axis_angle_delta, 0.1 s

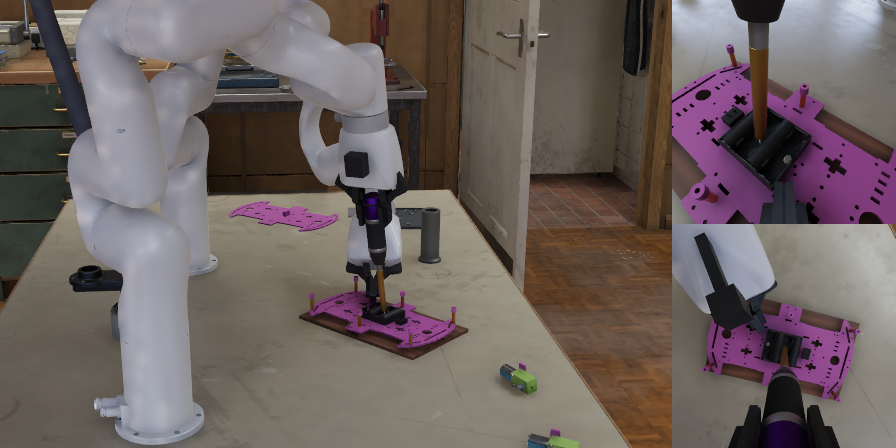R 402 -28 218, 11 10 -99, 84 -54 3, 31. L 413 62 43, -11 -76 -64, -99 15 0, 0. Camera 208 -1636 709, 8 95 -30, 100 -8 0

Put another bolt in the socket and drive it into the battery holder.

right position: -0.1 0.0 -0.1; gripper: 1.9
left position: -0.1 0.1 -0.3; rotation: 0.81 0.41 0.41 0.3
